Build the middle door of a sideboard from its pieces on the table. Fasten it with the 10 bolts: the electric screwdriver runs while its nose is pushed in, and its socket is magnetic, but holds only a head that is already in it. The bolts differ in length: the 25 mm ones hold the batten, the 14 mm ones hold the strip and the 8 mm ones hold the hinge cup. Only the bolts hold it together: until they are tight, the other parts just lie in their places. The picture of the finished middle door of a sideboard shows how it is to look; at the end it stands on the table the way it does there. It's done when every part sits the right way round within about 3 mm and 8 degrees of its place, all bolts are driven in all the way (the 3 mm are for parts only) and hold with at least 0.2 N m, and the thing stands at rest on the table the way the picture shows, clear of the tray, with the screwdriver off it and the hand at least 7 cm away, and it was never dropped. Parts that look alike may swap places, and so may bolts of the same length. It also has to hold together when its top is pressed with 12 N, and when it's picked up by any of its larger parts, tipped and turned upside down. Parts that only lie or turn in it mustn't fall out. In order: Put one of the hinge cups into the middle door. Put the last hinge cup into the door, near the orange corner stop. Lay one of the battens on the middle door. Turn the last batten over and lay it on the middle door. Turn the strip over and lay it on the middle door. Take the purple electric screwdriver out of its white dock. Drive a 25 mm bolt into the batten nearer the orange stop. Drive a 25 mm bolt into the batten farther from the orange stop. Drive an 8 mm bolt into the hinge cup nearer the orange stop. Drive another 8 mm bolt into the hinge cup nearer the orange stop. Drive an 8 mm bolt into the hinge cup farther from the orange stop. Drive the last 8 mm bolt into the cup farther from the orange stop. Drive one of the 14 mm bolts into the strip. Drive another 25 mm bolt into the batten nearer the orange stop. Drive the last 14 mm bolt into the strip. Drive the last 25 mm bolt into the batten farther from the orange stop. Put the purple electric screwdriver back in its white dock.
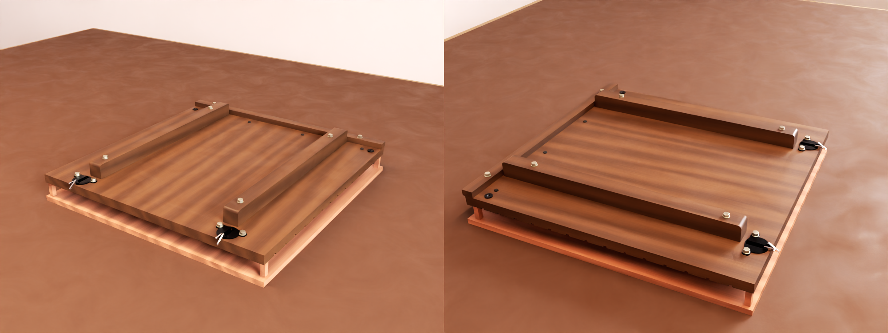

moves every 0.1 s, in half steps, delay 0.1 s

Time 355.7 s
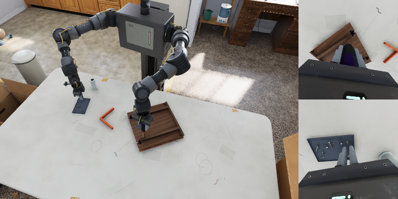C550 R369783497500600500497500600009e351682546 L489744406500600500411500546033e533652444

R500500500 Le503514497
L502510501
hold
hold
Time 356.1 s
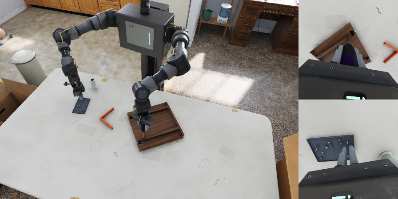C550 R369783498500600500497500600009e351682546 L489744406500600500411501546033e533653443

L500508500
L500510500
R498502499
R498504499 L502510501
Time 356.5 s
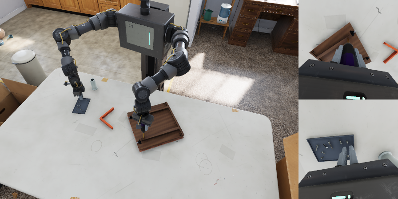C550 R369783498500600500497500600009e351682546 L489745406500600500411501546033e533653443

R496506500500502500500 L502510501
R495508502
R495510502500502500500 L500510500
R495510502500502500500
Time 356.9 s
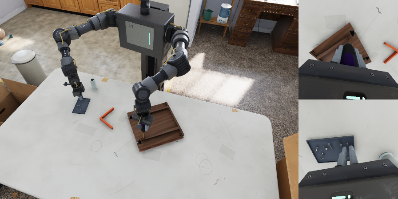C550 R368784498500600500498500600009e351682546 L489745406500600500411500546033e534654443

R496510500 L500510500
R499510497 L502510501
R501510498 L502512501
R501510498
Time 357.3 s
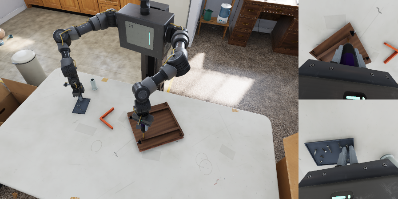C550 R367786498500600500499500600009e351684546 L489745406501600500411501546033e533654443

R500510500
R501508498
R499506497
R501500498
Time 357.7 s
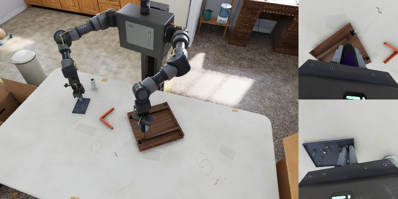C550 R367788498500600500498500600009e351685546 L489745406500600500411500546033e534654443

hold
R498500499
R498500499
hold
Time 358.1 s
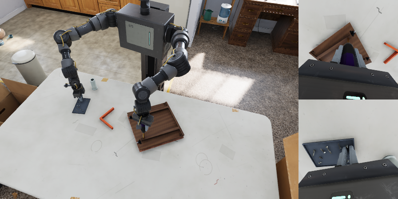C550 R367788498500600500498500600009e351685546 L489745406500600500411500546033e534654443

hold
R501500498500500500497
L500510500
hold
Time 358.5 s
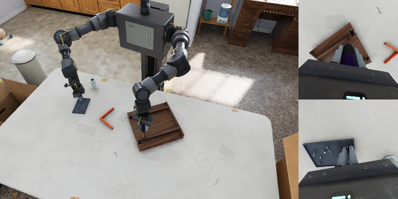C550 R367788498500600500498500600009e351685546 L489745406500600500411500546033e534654443

R500500500500502500497 L502510501
L502510501
hold
L500510500
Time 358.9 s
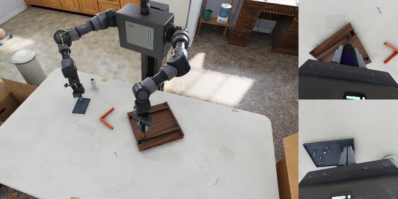C550 R367788498500600500499500600002e351685546 L489746406500600499411500546033e534654443

L500512500
R498500499500500500506
hold
R501500498
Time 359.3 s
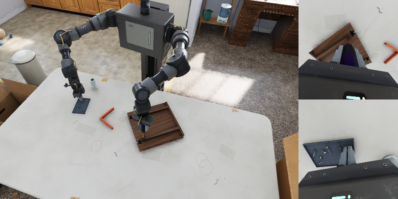C550 R367788498500600500499500600002e351685546 L489746406500600500411501546033e533654443

hold
hold
L502510501
hold
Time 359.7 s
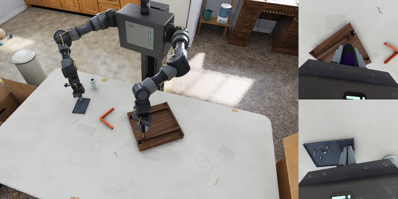C550 R367788498500600500499500600002e351685546 L489746406500600500411501546033e533655443

L500512500
hold
hold
hold
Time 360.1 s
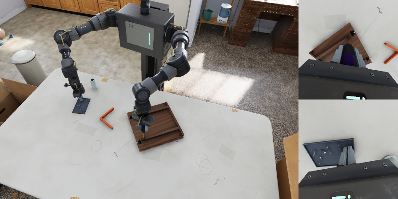C550 R367788498500600500499500600002e351685546 L489746406500600500411501546033e533655443

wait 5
R499492497 L502510501
R500480500 L502506501
R501458498501498498500 L500500500
R504442500 L500492500
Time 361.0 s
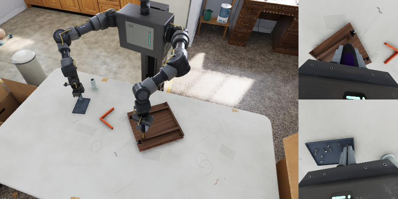C550 R367785498500600500499500600002e350684547 L489746406500600500411500546033e534654443

R511434496497490497500 L499478502
R520438494493478490500 L500462504
R541448488486456483500 L492442514
R559464485478436477500 L482438529
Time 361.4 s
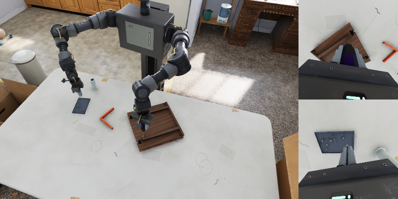C550 R370772497505600497487504599002e348677550 L489741407500600500411500546033e534652444

R576478482469422472500e486498531 L466448550
R584486479461416471500 L455462565
R585488477454416475500 L448476575
R582490480449420477500 L446484579
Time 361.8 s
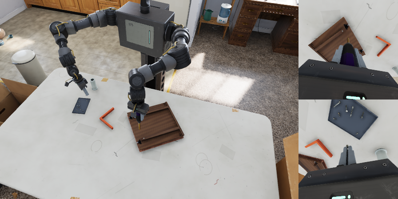C550 R386767493529594483440532574002e345675556 L481731417500600499411501546033e533644445

R581486478446424479500 L444480575e468486518
R580488479439428483500e494530517 L444480575e461474524
R582486478433430487500 L444480578
R585482477424430487500 L443476582
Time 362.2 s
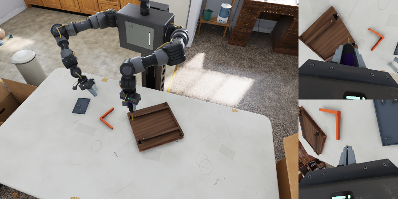C550 R403765488554579471421559515002e343681560 L469728433500600499411501546033e527641448

R587486478419434489500 L442480583
R587484478414440491500 L440480583
R582482478412448495500 L441482581e445478530
R577484480411456497500 L444482580e445466539
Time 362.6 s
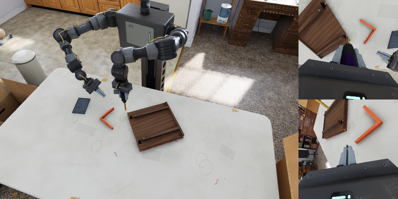C550 R421761484574555461434551446002e344690561 L457724450500600499411501546033e517637452

R569486483419466498500 L449484578
R563488487427474497500 L449484578
R547488489444482498500 L448484575
R532494493461488500500 L446484574e444490540
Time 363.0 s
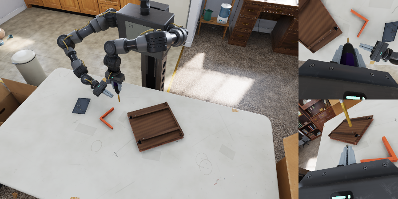C550 R435758480585530456451512414002e348701559 L446721466500600499411501546033e505633459

R517496497478494499500 L454492562
L466498550
L480504530
L492506514
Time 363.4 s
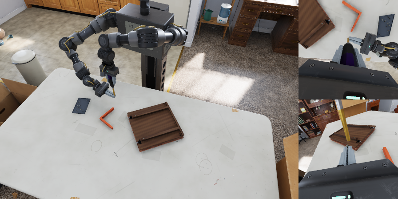C550 R438757480587524456455500411002e350705558 L437720478501600499411501546033e495632466

L499504502
hold
hold
L499498502
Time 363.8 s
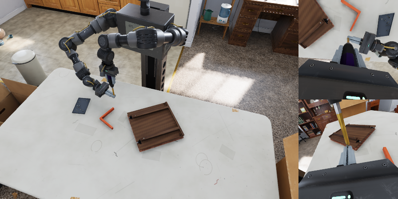C550 R438757480587524456455500411002e350705558 L436721479500600500411500546033e494633467

hold
hold
hold
hold
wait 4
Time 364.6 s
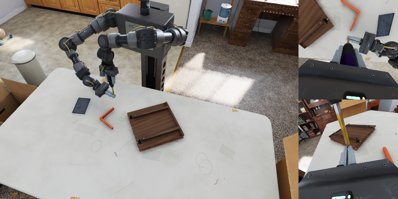C550 R438757480587524456455500411002e350705558 L436721479500600500411500546033e494633467

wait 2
L504498502
L505500502
R500498500 L505502502
L505502502
L505504502
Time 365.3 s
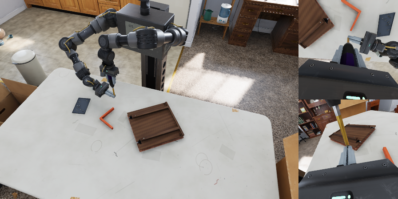C550 R438757480587524456455500411002e350705558 L437722479500600500411500546033e494633467

L504508502
L502510501
L500510500
R503498499497500497500 L500510500
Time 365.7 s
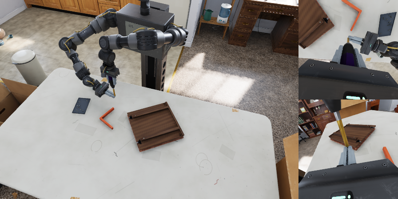C550 R438758480586524456455500411002e350705558 L437724480500600500411500546033e494634466

R503496499494500489500 L502510501
R503496499490500482506 L501510503
R503494499487500476500
R503492499486500478500 L499508502
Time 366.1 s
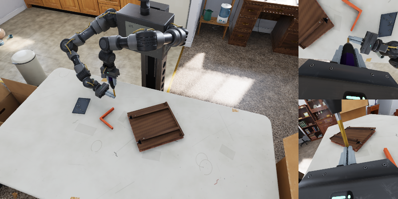C550 R438758480588516455455500411003e351708559 L437725479500600499411501546033e494635466

R503494499490500482500
R503494499494500489500 L500506500
hold
hold
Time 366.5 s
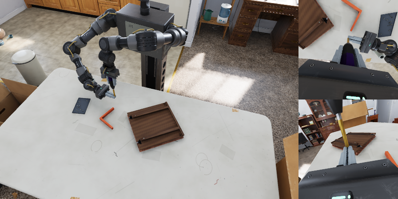C550 R438758479589504454454500411003e354715561 L437725479500600500411500546033e494636466

hold
L501504503
L501498503
L502496501
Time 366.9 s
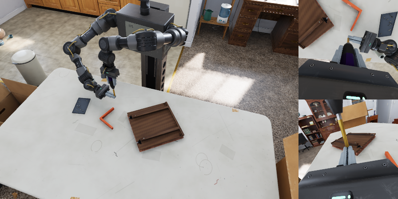C550 R438758479589504454454500411003e354715561 L437725480501600500411500546034e494636466

R502496501 L502496501
L502498501
hold
hold
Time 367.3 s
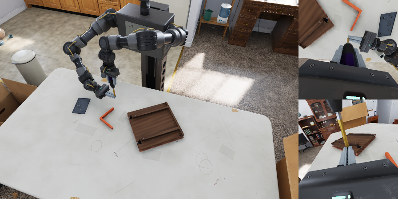C550 R438757479589504455455500411002e354715561 L437724480500600500411500546034e494635466

hold
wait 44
R500498500500500500514
R500498500500500500512
hold
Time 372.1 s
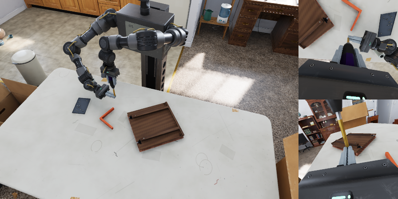C550 R438758479589504455455500411002e354715561 L437724480500600500411500546034e494635466

hold
hold
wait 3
R499500502
R493500506
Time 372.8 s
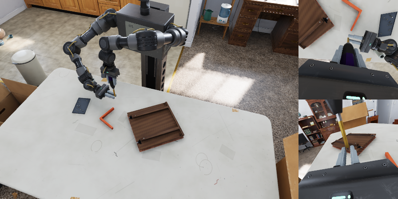C550 R438757479589504455455500411014e354715561 L437725480500600500411500546034e494635466

R485500509
R480500511
R479498512e491490509
R484498510
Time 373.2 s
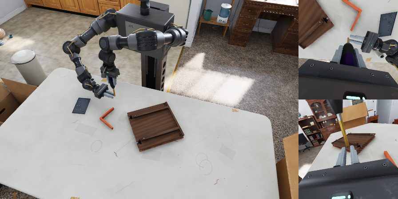C550 R435757481589504455455500411014e353714563 L437725480500600500411500546034e494635466

R489498506
hold
R497498501
hold
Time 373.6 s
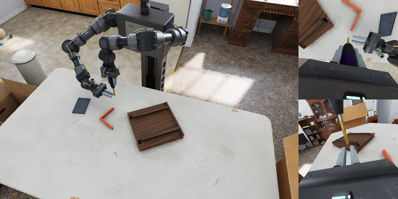C550 R433757482589504455455500411014e352713564 L437725480500600500411500546034e494635466

hold
R502500501
hold
R500498500
R500494500
R500492500
R502494501
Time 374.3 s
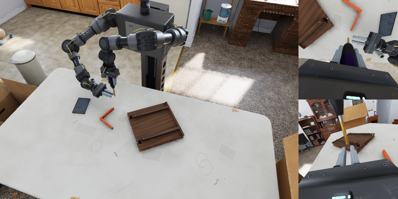C550 R433757482589504455455500411014e352713564 L437725480500600500411500546034e494635466

hold
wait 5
R500500500
R500506496507500503500
R499518488519498507500
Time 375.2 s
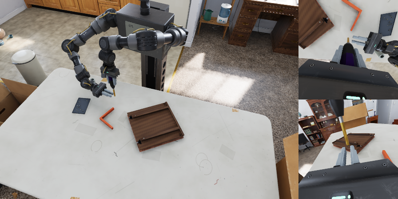C550 R433756482589504455455500411014e351712564 L437725480500600500411500546034e494635466

R496532480532496512500
R487544474544498520500
R475552469556502528500
R454554466565508536500
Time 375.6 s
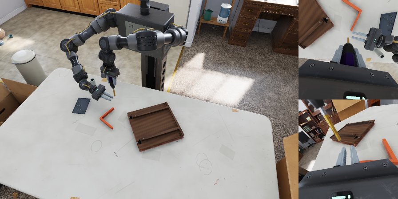C550 R431764478588525460455518413014e352708558 L437725480500600500411501546034e494635466

R431550468570516545500
R401540470569526551500
R378522473565534556500
R360502480559542562500
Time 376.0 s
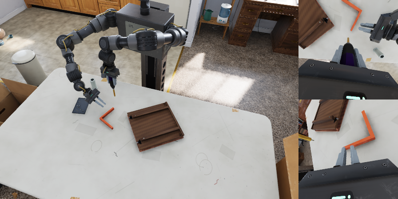C550 R414774471568567471434539435014e353693546 L437725480500600500411500546034e494635466

R356482487552544564500
R367468498543542559500
R389462506535536553500
R417466513530528545500
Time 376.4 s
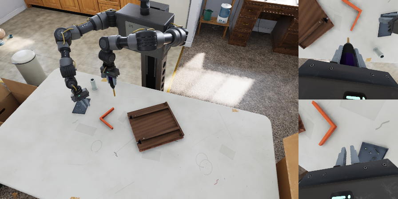C550 R386769469526595486406521472014e358674534 L437725480500600500411500546034e494635466

R441472513525520536500e537472462
R461476513519514526500 Le498496504
R478484510512508517500e517492482
L499494502
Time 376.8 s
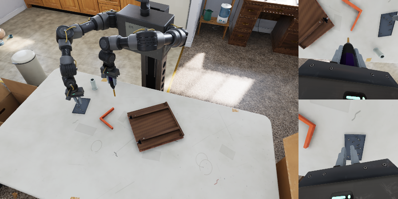C550 R374763471502600499401502487014e365667527 L437724479500600500411500546034e494636466

hold
hold
hold
hold
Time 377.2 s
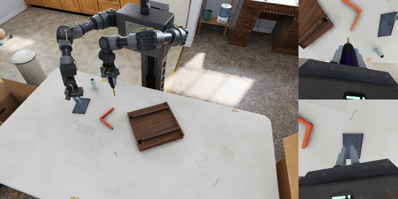C550 R374763471501600500401501488014e366666526 L437725480500600500411500546034e494634466

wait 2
R499500502500500500496
R499506502
R501516503
R502528501499500502497
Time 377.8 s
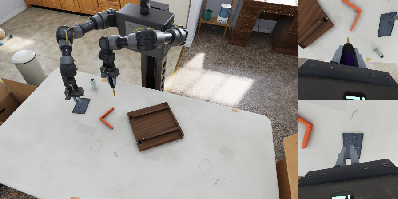C550 R374764472501600500401501488012e366667526 L437725480500600500411500546034e494634466

R502538501499500502497
R502550501
R499558502500500500497
R499552502
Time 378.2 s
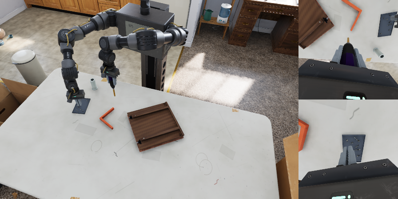C550 R374772472500600500401500488004e367672525 L437724480500600500411500546034e494634466

R500540500 L506498496
R502526501 L517502488
R504516500 L531508477
R503506499 L545518464
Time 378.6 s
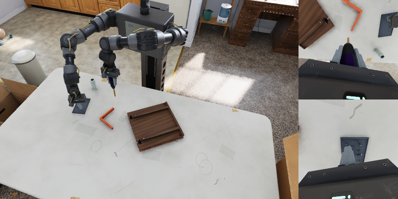C550 R374781472500600500401500488000e369678524 L438725479500600499411501546034e495635465

L556528455
L565536449
L570540444
L571542442
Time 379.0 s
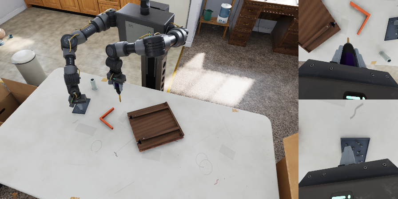C550 R374782472500600500401500488000e369679524 L449731470500600500411500546034e505638457

L563540445e556522469
L552538453
L540532466
L524522480
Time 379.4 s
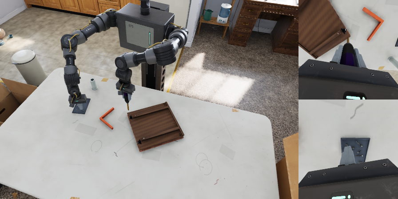C550 R374782472500600500401500488000e369679524 L463740458500600500411500546034e517644450

L512514492
hold
hold
hold
